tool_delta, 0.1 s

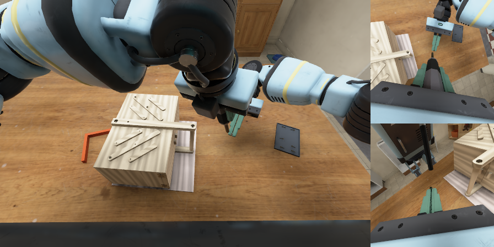R 153 408 288, -37 50 -78, -87 10 48, 2. L 76 237 219, 32 90 29, 85 -13 -52, 29. Base. Camera 571, 0 78 62, 100 0 0

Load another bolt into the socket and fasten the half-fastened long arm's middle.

R507506503497503506499 L500501508500500500471
